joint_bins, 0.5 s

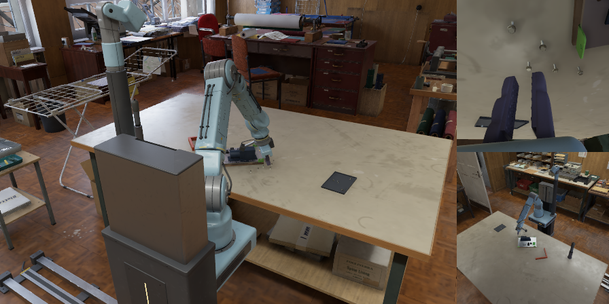R joints -26 41 -22 107 -5 32 52, 579 57 804, 15 -19 -97, 79 62 0, 16. Torso joints 432. Base. Camera -696 -570 1543, 75 49 -44, 54 -84 -2

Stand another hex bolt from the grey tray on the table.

203 142 183 78 116 185 19 40 128 128 128 128
